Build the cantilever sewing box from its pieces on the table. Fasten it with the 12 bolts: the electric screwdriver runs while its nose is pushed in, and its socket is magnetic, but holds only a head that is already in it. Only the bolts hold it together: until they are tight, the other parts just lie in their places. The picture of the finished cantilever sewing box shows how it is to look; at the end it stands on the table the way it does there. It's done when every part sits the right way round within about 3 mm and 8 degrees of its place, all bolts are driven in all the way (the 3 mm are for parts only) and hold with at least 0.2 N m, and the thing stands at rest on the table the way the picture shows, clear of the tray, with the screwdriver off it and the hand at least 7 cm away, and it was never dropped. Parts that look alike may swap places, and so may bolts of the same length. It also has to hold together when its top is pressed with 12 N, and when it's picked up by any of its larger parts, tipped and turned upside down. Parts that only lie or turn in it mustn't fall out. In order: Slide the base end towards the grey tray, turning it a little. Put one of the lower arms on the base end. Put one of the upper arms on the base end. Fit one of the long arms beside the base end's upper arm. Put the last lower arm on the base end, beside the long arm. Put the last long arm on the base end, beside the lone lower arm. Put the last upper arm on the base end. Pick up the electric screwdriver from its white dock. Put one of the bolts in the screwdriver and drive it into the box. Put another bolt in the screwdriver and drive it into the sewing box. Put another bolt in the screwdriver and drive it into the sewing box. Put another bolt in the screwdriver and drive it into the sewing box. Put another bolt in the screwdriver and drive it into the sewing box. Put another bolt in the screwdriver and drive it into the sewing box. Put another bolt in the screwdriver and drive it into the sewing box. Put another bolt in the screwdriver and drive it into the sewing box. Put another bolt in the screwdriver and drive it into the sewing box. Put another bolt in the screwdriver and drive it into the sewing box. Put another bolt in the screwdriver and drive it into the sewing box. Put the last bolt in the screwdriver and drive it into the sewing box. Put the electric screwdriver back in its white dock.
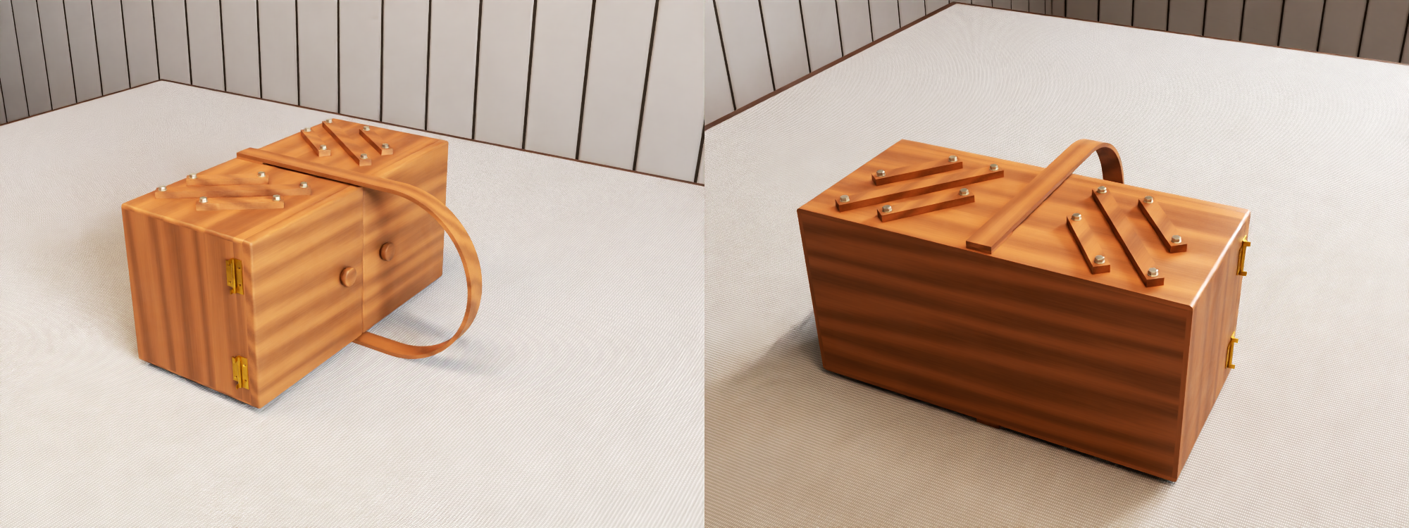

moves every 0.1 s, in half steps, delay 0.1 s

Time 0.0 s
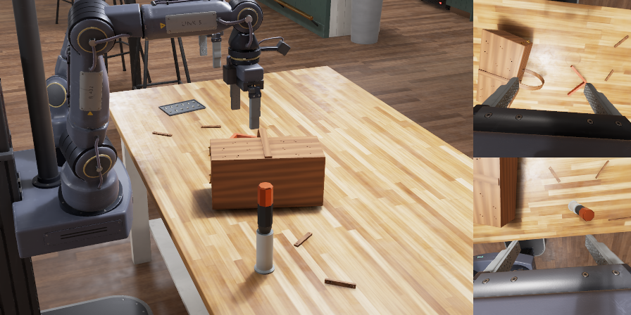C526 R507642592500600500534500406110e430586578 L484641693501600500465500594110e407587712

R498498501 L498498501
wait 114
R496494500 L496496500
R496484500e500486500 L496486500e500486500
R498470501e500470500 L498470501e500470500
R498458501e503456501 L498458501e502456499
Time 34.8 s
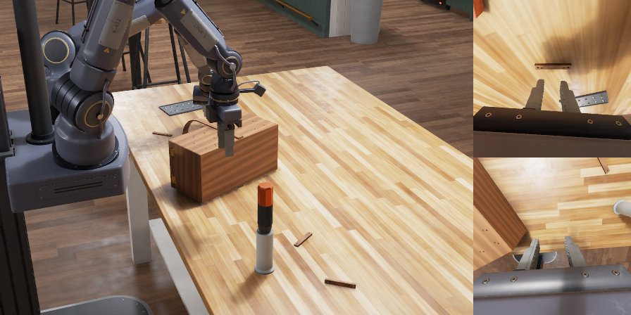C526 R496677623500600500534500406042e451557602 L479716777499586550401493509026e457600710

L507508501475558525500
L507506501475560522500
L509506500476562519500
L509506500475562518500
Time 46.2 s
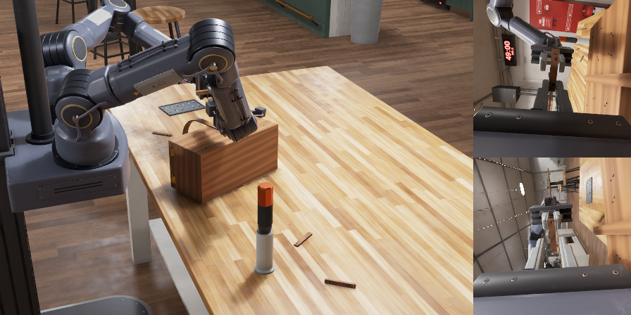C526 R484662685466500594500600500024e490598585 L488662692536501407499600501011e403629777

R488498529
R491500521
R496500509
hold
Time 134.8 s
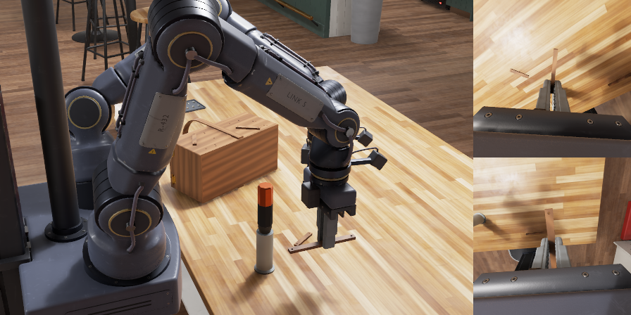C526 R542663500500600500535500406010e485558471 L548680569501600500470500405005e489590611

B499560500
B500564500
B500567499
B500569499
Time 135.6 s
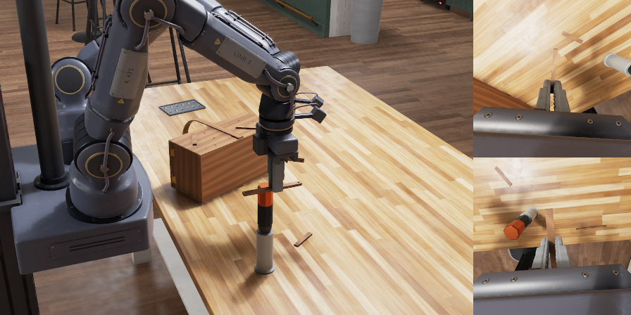C526 R521663553500600500534500406010e465558523 L528680622501600500470500405005e469590663

L497498499 B500563500
B500558500
B500553500
B500546500
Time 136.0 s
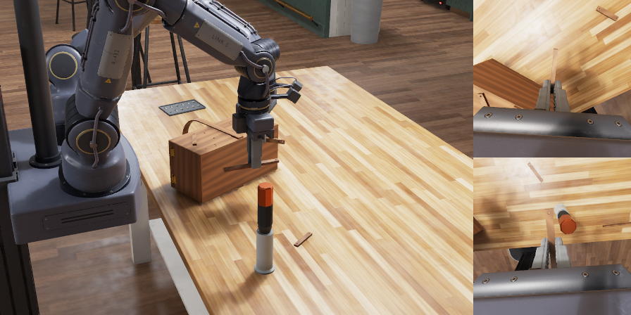C526 R511663579500600500534500406010e455558549 L518680648501600500470500405005e459590689

B500539500
B500533499
B500525499
B500517500
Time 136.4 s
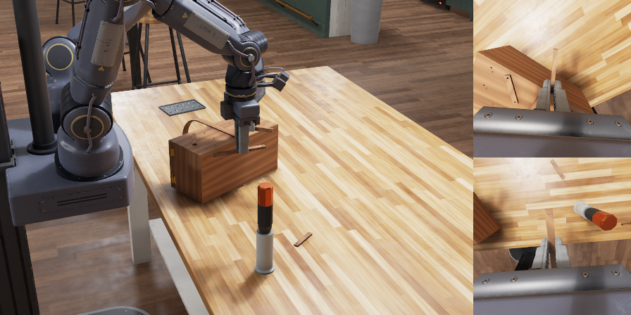C526 R505663596501600500534500406010e449558566 L511680665501600499470500405005e453590706

B500509500
hold
hold
hold
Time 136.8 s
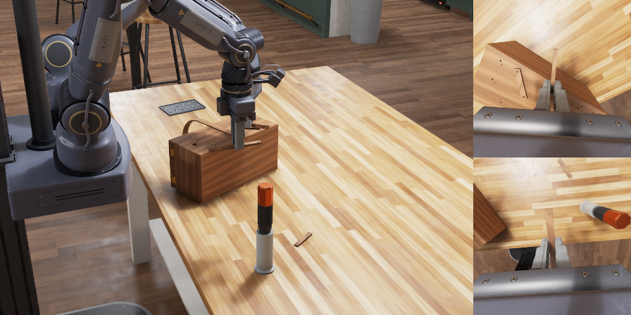C526 R503663600501600500534500406010e447558571 L510680669501600500469500405005e451590711

hold
hold
hold
hold
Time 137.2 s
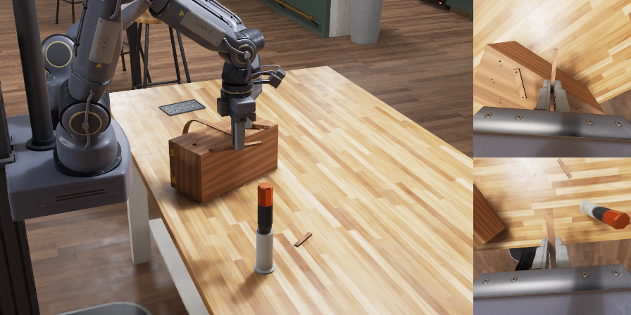C526 R503663599500600500534500406010e447558570 L510680669501600500469500405005e451590711

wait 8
R496500505500494500500 L496498502500494500500
R491502514500484500500 L495498503500480500500
R485506531500470500500 L489498510500462500500
R475510556500456500500 L481498519500442500500
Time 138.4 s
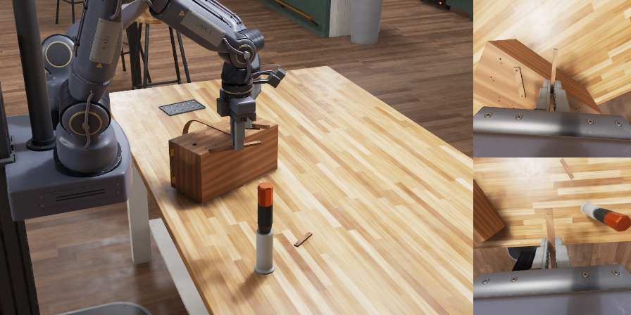C526 R503664601500600500539500408010e447558571 L510680669501600500476500403005e451589710

R468516576499448498500 L471496527500428500500
R462518588499448498500 L465496532500426500500
R457520595498446501500 L463496537500424500500
R456518598498446501500 L462496540500422500500
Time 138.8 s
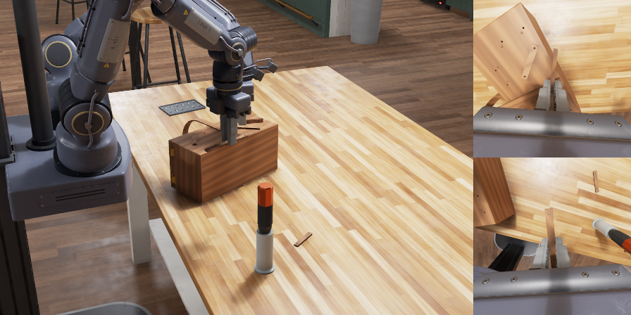C526 R497667616501600500570499428010e452559575 L504680674501600500526500403005e446583711

R456518598501446502500 L460496544500422500500
R456520598501448502500 L458496545500422500500
R460522596500448500500 L457496543500424500500
R460522596500446500500 L455494544500422500500
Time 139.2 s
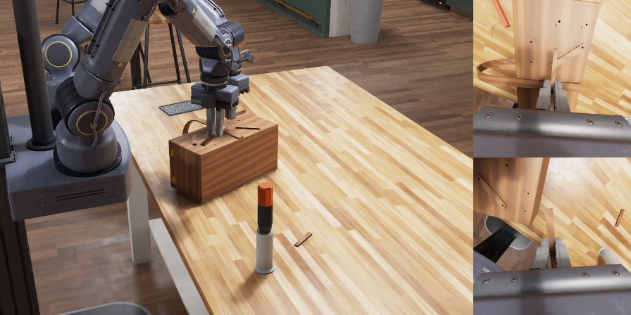C526 R488672637500600499593500462010e461561585 L496679683501600499576499434005e438576713

R462524595500448500500 L456494546501422502500
R462524588501454502500 L456494546501424502500
R468524576503464501500 L456494546500422500500
R476518553502480499500 L454494542500422500500
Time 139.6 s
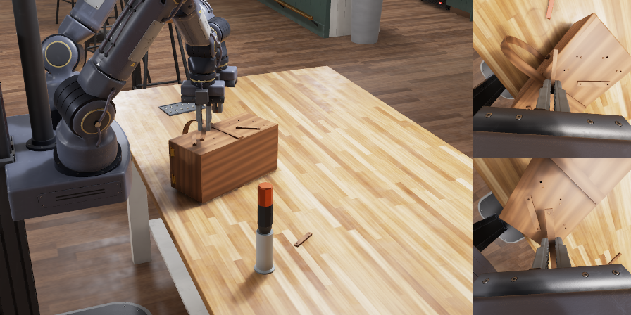C526 R479677658500600498600500500010e469567601 L487678694501600500599499488005e430569714

R485512531 L453496540500424500500
R493506513 L453498543500424500500
L454498542501424502500
L459496542501424502500
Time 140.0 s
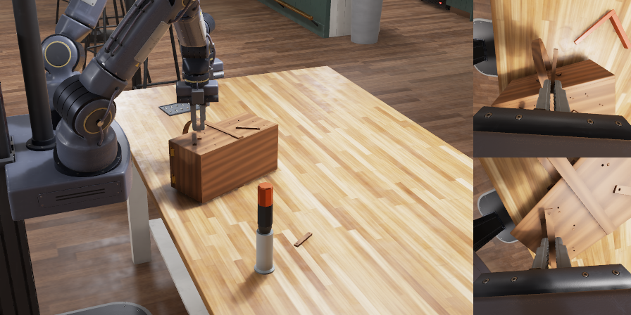C526 R476681666500600498600500509010e471570608 L477678703502600499589499546005e422564715

L460496539500424500500
L460498539500424500500
L461498538501424502500
L465496537501422502500
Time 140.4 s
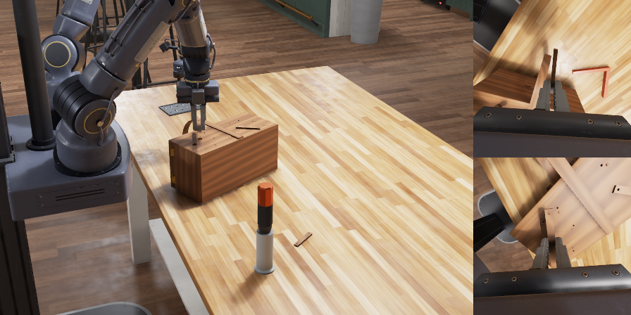C526 R476681666500600499600500509010e471570608 L468677713501600500548499588005e415561714

L466496534500424500500
L469496527500424500500
R499498498500498500500 L474498520501434502500
L484498513503450501500
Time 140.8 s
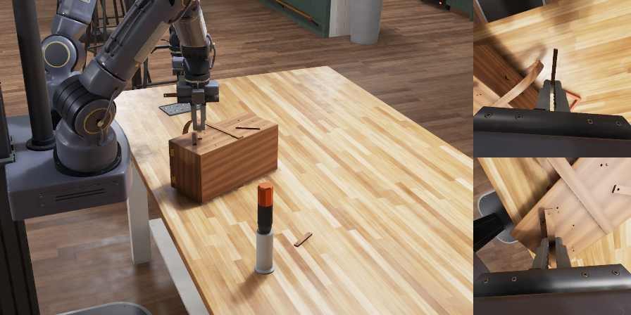C526 R476681666500600499600500509010e471570608 L461677721501600500491500600005e410558713

L494498505502470499500
L496498502500486500500
hold
hold
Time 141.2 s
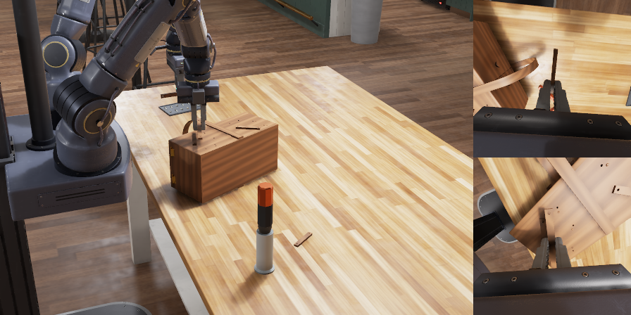C526 R476680666500600499600500510010e471570608 L459677723501600501465500594005e410558712

hold
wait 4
R502502499
R513510500
R519518501
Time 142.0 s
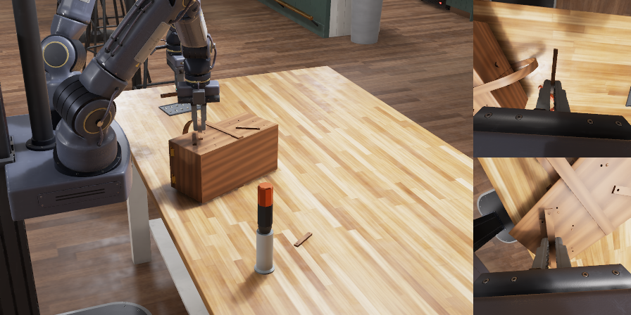C526 R477681666500600499599500510010e471570608 L459677723500600501466500594005e410558712

R512520501
R504518500
R500512500
R497508499
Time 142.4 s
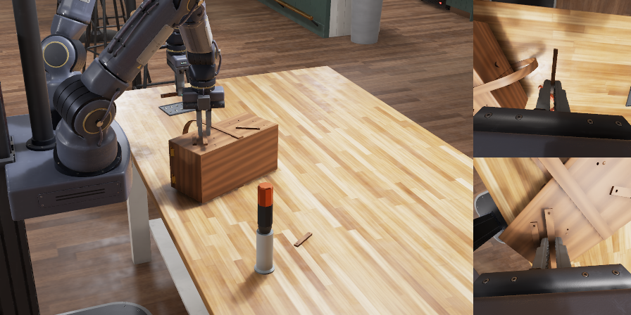C526 R479685666500600498600500510010e474573610 L459677723500600501466500594005e410558712

R499504498
R499504498
hold
R499502498
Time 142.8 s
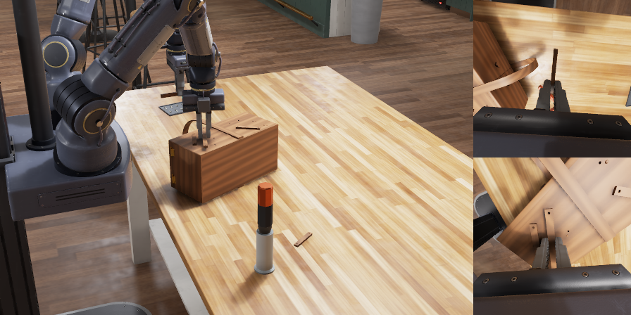C526 R479687667500600499600500510010e474573611 L459677723500600501466500594005e410558712

R499502498
R499502498
R497502499
R497504499
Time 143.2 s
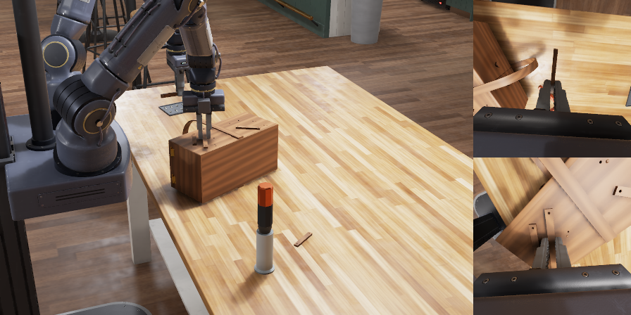C526 R480687667500600499600500510010e474574611 L459677723500600501466500594005e410558712

R499504498
R499504498
R499504498
R497504499
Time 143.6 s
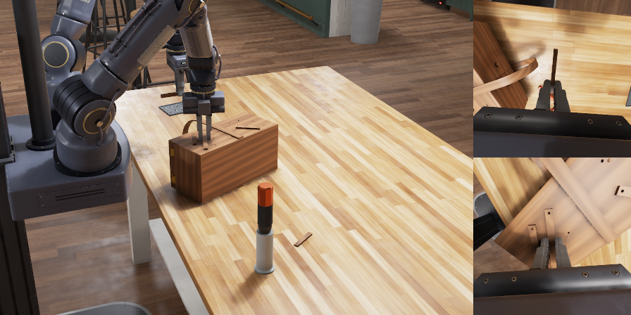C526 R480688667500600499600500510010e475574612 L459677723500600501466500594005e410558712

hold
L499500498
hold
hold
hold
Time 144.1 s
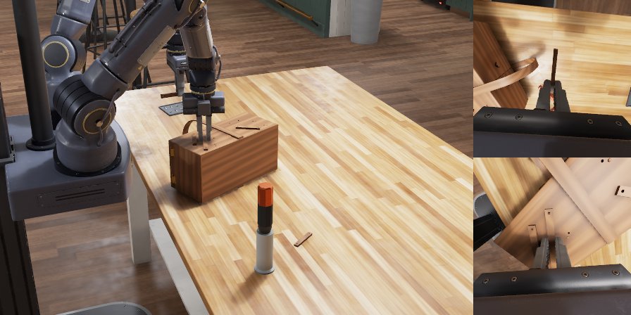C526 R480689667500600499600500510010e475574612 L459677723500600501466500594005e410558712

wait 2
R497502499498500501515
R497502499498500501507
R497500499
R497500499499500498500
R500500500
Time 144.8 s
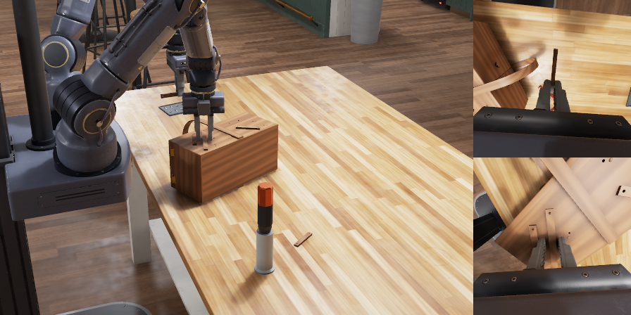C526 R480689667500600498600500510025e475574612 L459677723500600501466500594005e410558712

hold
hold
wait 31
R499500498500500500506 L499498498499500498500
R499490498501502502500 L504498491495496494500
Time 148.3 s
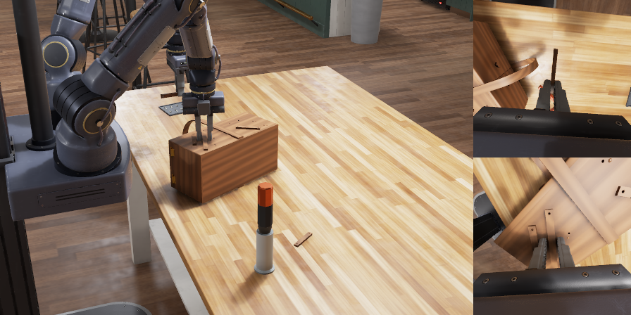C526 R479689667500600498600500510017e475574612 L459677723501600501466500594005e410558712

R500476500504504503500 L513500482487490489500
R502466504510516511500 L534502462476482481500
R506460511519536524500 L555502437467476472500
R512458519523548535500 L571502420458474468500
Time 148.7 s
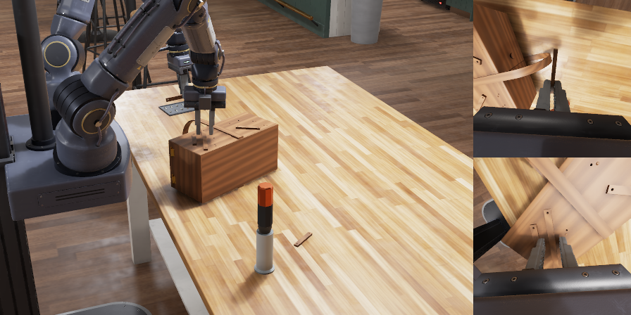C526 R480683668494600504600506500023e475573608 L465677717512599488457516589005e409558715

R517458523524552542500 L580502411453472466500
R518460529522552547500e539536441 L577500414452472469500
R519462531521550548500 L566496424452474473500
R519466533517548550500 L552496443459480478500
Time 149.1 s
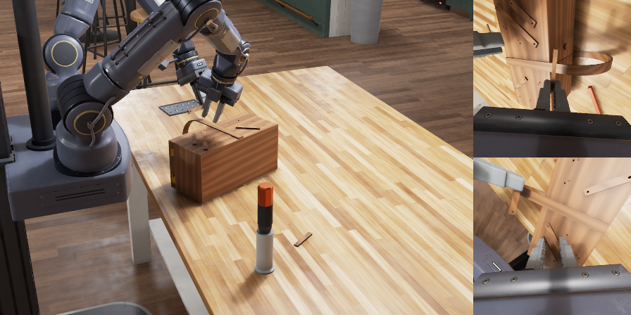C526 R484674674469591528585540466023e481578595 L481678699539584462449554567005e412565726

R517472536515542551500 L529494465471486484500
R511484533511532542500 L513494482481492490500
R503496528506522529500
R499502519503510514500 L501498497
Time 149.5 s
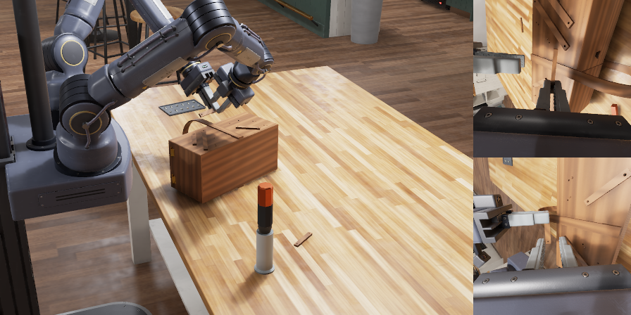C526 R488669681452574548555568451023e488587590 L487678692550571451449570550005e411576742

R499502507501504506500
hold
hold
hold
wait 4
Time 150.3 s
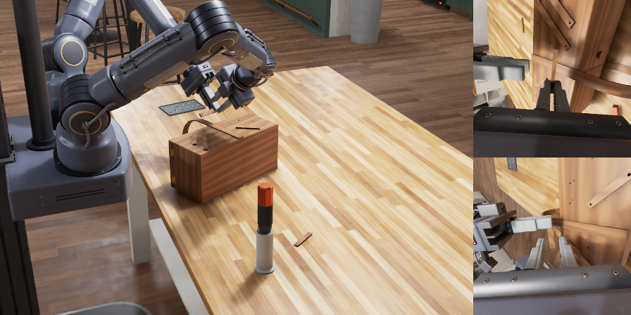C526 R488670683450571550550570450023e490590590 L488678692550571451449570550005e411577742

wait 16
R496500500
R489510508
R482520516502498499500
R480524522
R482522521
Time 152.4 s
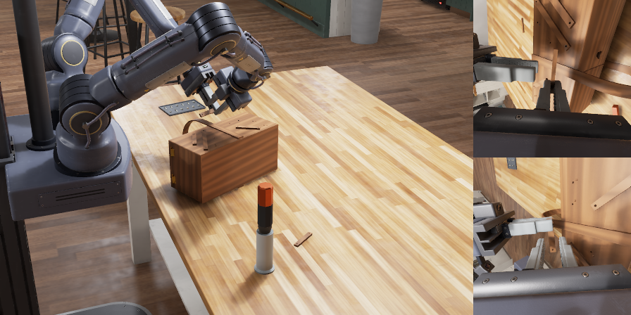C526 R485673685450571550551571451023e491591592 L488678692550571451449570550005e411577742

R483520516
R487514509
hold
R497500499
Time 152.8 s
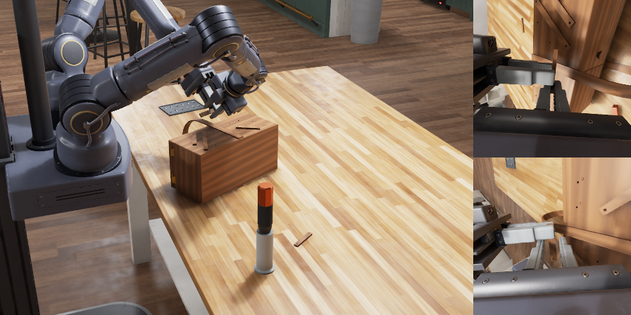C526 R482677689450571550551571451023e492594596 L488678692550571451449570550005e411577742

hold
R499498498500500500477
hold
hold
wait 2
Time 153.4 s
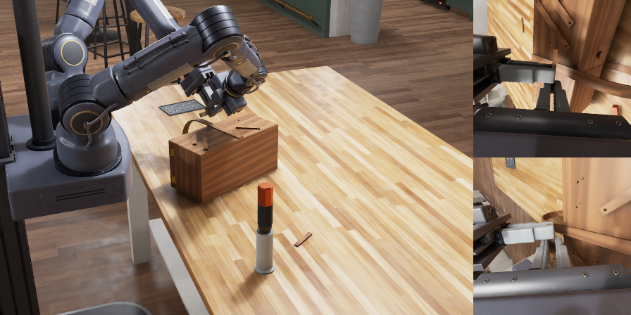C526 R482677689450571550551571451011e492594596 L488678692550571451449570550005e411577742

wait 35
L497500499502500499515
hold
hold
L499498498
hold
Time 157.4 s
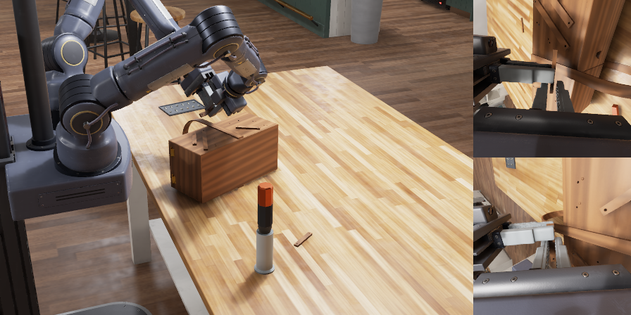C526 R482677689450571550551571451010e492594596 L487678692550571451449570550020e411577743

L499498498
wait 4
L495494503
L487482509
L481478519493500495500e469492505
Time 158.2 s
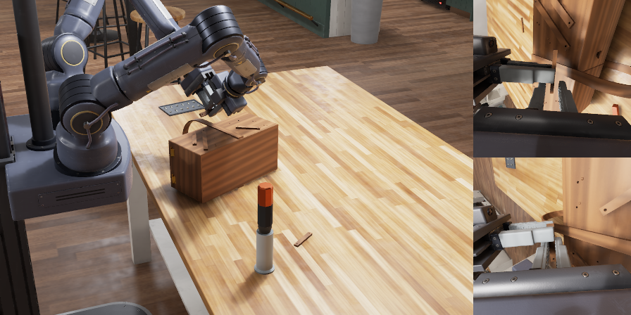C526 R482677689450571550551571451010e492594596 L487677693550571451450570550020e411576742

L481484528482500482500
R498494501502500504500 L485490531476500476500
R498484501509500509500 L488496524476500476500
R498466501517500516500 L495500512484500482500
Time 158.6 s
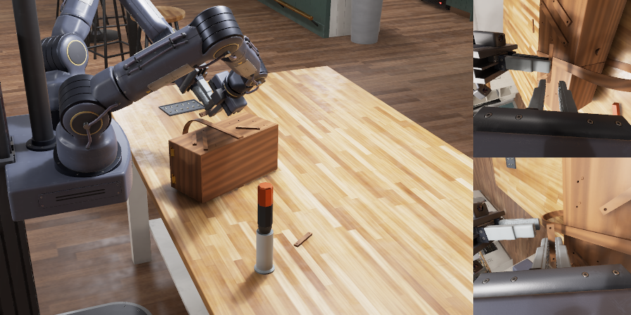C526 R482676689449570550550571451010e493594595 L483674698557560444457580542020e400581751

R497442499524498524500 L499502503493500490500
R499424498530500532500 L499500498
R500416496534500534500
R499420494532500531500
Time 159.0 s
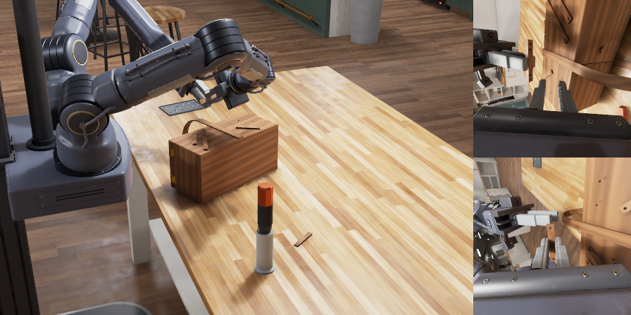C526 R482665689439551560537586464010e495600587 L483674700562551440464586536020e396590758

R499442498524500524500
R500466500516500517500
hold
hold
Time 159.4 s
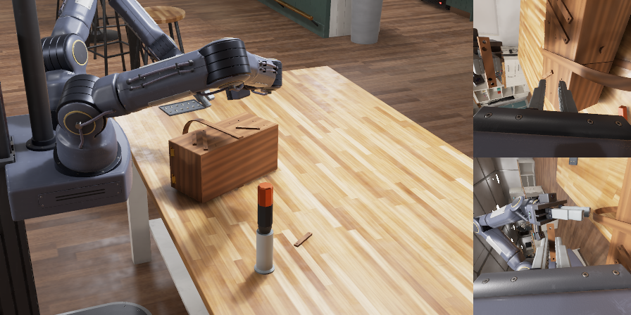C526 R483652689431527567520596481010e497607581 L483674700562551440464586536020e396590758

R496498497
hold
hold
hold
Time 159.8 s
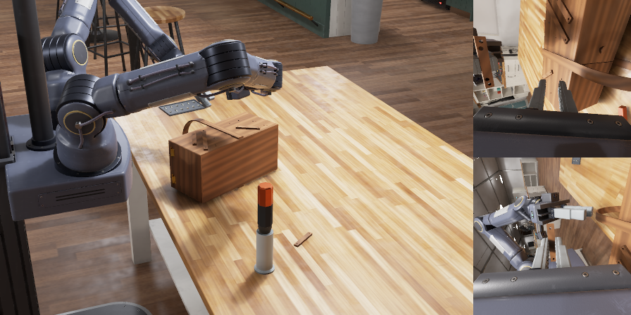C526 R482652689431526568519596482010e497607581 L483674700562551440464586536020e396590758

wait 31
R498502496500498491500 L495500503506502503500
R501508493496494480500 L489502508515504508500
R502518487491490462500 L476506515528508515500
R501528481486486444500 L467508527541512522500
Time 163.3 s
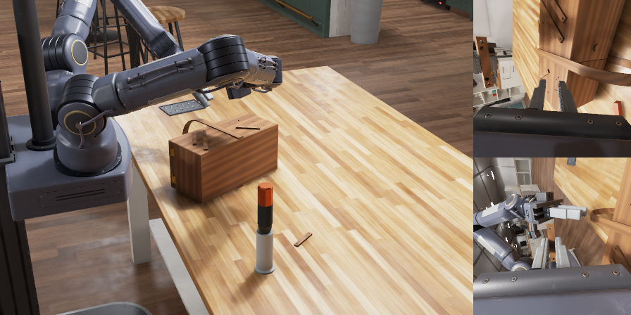C526 R483654688433535565530593480010e497605581 L481675702558558443462581543020e397585755

R504534473482480435500 L456508537550516526500
R509538470481476433500 L446506547554520530500
R511540469478472437500 L441504551554522535500
R513538468475468439500 L442504553553522536500
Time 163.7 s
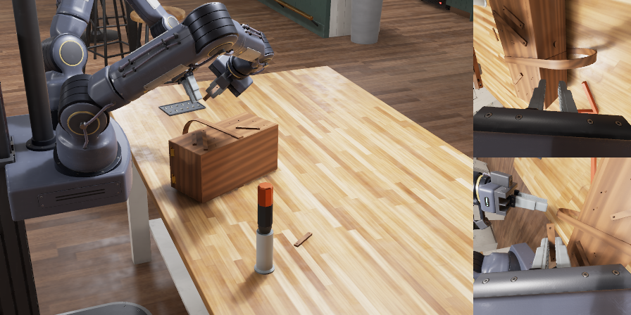C526 R484662682450572548573565479010e490590586 L471676710537585463456551574020e401566734

R513538468473466440500 L447504553549522537500
R510536468470464443500e469460548 L454502547544522536500
R511534469469464449500 L467498536535518529500
R514532470466464452500 L478498523527512522500
